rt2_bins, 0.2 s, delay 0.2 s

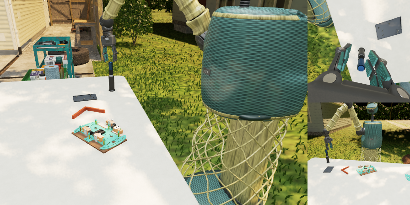R 570 -594 246, -5 5 -100, 86 -50 -7, 50. Base. Camera 777 937 599, -29 -87 -40, -95 31 3

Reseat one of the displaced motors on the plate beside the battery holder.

0 132 163 132 142 130 151 141 128 128 128
